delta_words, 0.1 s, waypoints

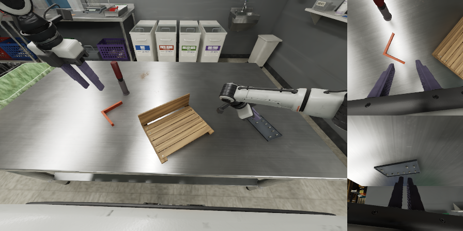R 419 458 367, 78 63 4, 5 -13 99, 11. L -316 277 377, 5 98 20, 98 -1 -20, 56. Base. Head 2 51. Camera 532, 0 78 63, 100 0 0

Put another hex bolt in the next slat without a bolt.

R left 15 down 15 away 6 tipaway 1 ccw 10 tipright 9 L up 1 tipaway 0 B500500500 E500500
